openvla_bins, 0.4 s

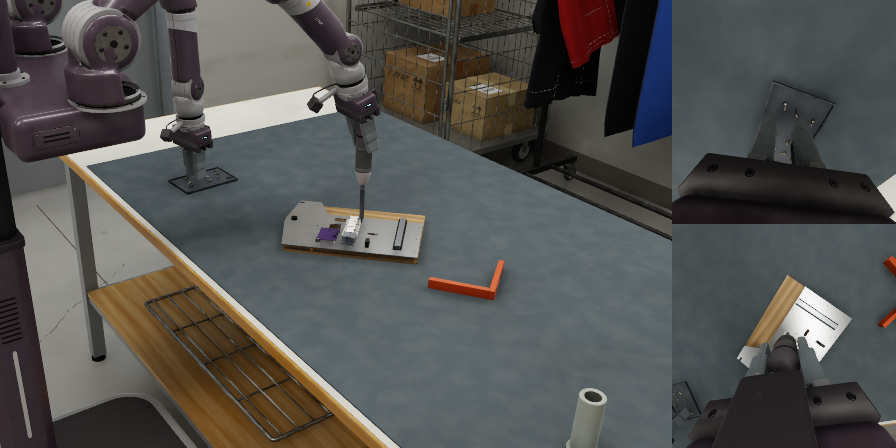R 64 -177 1759, 23 78 58, 55 39 -74, 39. L -349 -128 2028, 1 88 48, -75 -32 58, 24. Base. Camera 845, 2 -89 -45

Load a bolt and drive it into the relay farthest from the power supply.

129 127 128 128 128 128 78 128 128 128 128 128 128 64 128 128 128
